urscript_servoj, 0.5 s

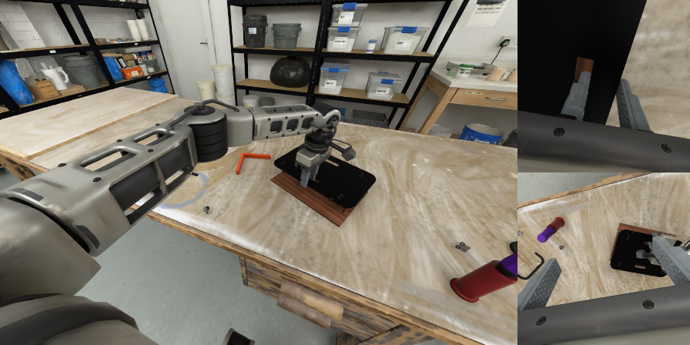R joints 145 24 -102 71 -45 116 -127, 381 -131 492, 0 0 -100, 0 100 0, 110. L joints 86 5 -93 50 -91 86 -70, 565 43 87, 0 1 -100, -90 43 0, 32. Torso joints 344. Base. Head 22 40. Camera 119 32 467, 71 29 -64, 37 -93 0
servoj([2.5225, 0.4146, -1.7799, 1.2382, -0.7820, 2.0182, -2.2246]) # right
rq_move(0) # right
servoj([1.5076, 0.0953, -1.6152, 0.8797, -1.5916, 1.4932, -1.2244]) # left
rq_move(181) # left
set_torso([0.344])
set_base([0.000, 0.000, 0.0000])
set_head([0.3828, 0.6965])

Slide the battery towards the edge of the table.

servoj([2.5249, 0.4178, -1.7791, 1.2429, -0.7807, 2.0179, -2.2224]) # right
servoj([1.5123, 0.1790, -1.6234, 1.1633, -1.6048, 1.4957, -0.9346]) # left
rq_move(208) # left
